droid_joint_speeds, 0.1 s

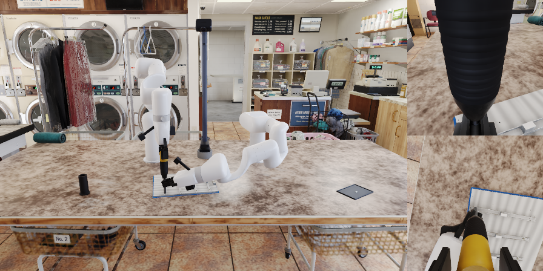R joints 66 7 -51 114 6 62 84, 529 -190 215, 0 1 -100, -95 -31 0, 54. L joints -19 94 74 95 -16 21 -86, 531 -176 66, -16 -94 -31, -98 17 -1, 10. Camera 1715 -6 627, -96 0 -27, 0 100 0

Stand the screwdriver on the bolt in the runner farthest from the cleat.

[0.16, -0.13, 0.19, -0.14, -0.14, 0.25, 0.08, 0.71, 0.00, 0.00, 0.00, 0.00, 0.00, 0.00, 0.00, 1.00]
